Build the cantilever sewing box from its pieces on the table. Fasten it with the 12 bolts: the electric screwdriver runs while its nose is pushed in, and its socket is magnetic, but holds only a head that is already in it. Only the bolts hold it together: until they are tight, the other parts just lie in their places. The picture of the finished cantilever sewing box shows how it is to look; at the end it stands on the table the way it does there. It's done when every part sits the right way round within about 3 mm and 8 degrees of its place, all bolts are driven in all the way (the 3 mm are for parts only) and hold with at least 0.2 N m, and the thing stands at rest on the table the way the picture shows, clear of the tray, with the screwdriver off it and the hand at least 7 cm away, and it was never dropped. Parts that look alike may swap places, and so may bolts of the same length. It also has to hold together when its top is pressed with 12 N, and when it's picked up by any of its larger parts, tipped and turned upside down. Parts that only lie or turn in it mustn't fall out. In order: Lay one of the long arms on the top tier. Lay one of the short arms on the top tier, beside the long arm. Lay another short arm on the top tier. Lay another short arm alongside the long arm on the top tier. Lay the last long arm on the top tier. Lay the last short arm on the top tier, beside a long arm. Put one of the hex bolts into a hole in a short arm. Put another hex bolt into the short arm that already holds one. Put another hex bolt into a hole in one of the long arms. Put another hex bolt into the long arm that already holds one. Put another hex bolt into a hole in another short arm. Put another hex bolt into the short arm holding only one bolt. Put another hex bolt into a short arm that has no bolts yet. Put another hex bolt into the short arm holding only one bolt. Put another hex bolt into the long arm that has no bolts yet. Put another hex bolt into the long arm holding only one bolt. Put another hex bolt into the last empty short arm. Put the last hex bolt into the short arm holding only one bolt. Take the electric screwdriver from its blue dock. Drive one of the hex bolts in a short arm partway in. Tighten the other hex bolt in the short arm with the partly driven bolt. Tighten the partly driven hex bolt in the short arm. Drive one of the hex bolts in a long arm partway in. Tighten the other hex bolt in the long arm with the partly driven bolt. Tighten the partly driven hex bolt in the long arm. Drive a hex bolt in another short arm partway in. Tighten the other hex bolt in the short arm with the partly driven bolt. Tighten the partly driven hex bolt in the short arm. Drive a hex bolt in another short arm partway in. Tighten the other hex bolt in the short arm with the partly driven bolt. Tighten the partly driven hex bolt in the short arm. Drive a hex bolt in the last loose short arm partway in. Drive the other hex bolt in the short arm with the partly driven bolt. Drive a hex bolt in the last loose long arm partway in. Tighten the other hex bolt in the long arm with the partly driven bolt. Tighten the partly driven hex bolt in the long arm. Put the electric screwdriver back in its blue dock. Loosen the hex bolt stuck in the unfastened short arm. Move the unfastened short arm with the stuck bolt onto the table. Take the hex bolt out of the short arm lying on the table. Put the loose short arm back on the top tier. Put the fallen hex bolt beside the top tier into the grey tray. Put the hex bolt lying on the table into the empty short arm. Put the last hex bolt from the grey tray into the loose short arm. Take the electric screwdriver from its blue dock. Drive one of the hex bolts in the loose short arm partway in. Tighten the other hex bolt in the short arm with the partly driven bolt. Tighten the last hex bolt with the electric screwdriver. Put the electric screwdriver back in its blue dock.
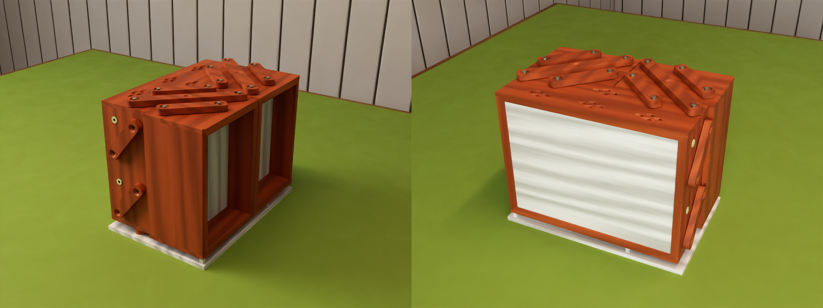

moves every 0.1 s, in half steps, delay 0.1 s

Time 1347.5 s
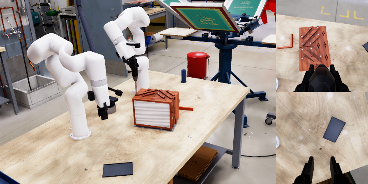C523 R446658557500600499544499410034e369591631 L484632656548585476454501411032e486587773

hold
hold
hold
hold
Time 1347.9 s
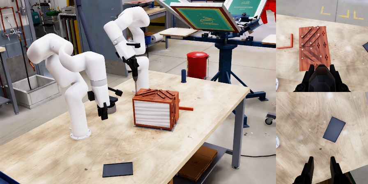C523 R446658557500600499544499410034e369591631 L484632656548585476454501411032e486587773

hold
hold
hold
hold
